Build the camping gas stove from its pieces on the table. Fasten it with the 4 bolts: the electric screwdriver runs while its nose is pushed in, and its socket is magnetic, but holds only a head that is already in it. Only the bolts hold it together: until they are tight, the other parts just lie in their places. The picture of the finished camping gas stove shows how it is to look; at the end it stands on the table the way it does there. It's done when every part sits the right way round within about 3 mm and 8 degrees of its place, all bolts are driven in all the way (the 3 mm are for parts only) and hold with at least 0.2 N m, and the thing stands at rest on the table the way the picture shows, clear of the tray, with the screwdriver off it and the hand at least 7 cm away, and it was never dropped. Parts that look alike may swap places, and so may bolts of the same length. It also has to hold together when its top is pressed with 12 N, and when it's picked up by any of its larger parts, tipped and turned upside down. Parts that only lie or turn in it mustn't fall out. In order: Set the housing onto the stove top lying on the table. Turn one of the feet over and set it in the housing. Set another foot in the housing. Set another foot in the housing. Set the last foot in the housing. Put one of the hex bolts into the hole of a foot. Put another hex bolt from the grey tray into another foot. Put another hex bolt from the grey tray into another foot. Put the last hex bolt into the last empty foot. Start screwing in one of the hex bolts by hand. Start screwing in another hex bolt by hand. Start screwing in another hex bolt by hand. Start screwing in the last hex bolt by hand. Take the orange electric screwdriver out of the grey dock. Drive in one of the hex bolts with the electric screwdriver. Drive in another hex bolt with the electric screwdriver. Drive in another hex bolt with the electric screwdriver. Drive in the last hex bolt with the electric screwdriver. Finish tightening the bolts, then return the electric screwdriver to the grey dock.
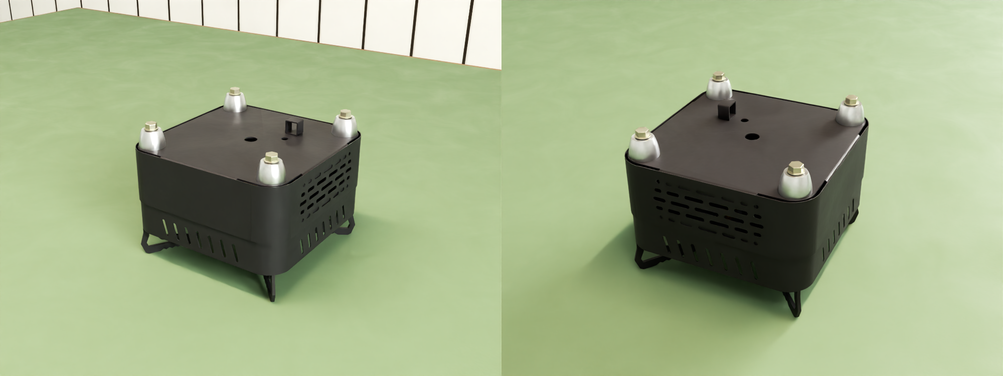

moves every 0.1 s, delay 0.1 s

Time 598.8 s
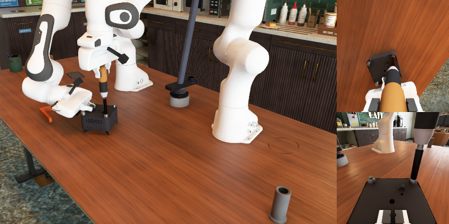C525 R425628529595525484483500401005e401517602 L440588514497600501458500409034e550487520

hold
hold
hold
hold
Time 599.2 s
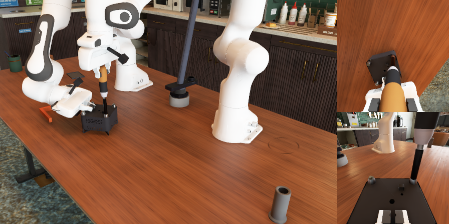C525 R425628529595525484483500401005e401517602 L440588514497600501458500409034e550487520

hold
hold
hold
hold
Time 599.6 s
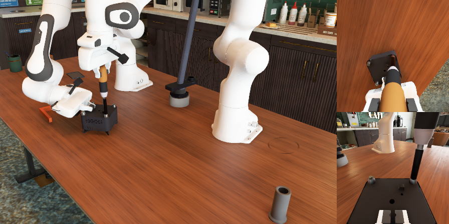C525 R425628529595525484483500401005e401517602 L440588514497600501458500409034e550487520

hold
hold
hold
hold
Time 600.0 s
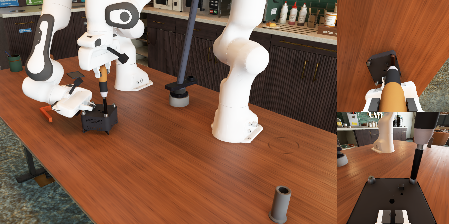C525 R425628529595525484483500401005e401517602 L440588514497600501458500409034e550487520

hold
hold
hold
hold
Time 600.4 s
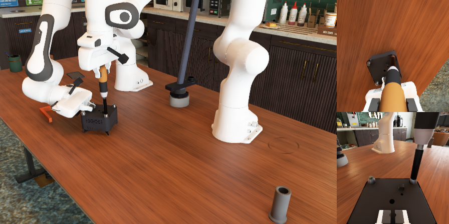C525 R425628529595525484483500401005e401517602 L440588514497600501458500409034e550487520

hold
hold
hold
hold
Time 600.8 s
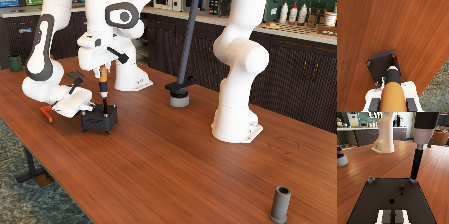C525 R425628529595525484483500401005e401517602 L440588514497600501458500409034e550487520

hold
hold
hold
hold
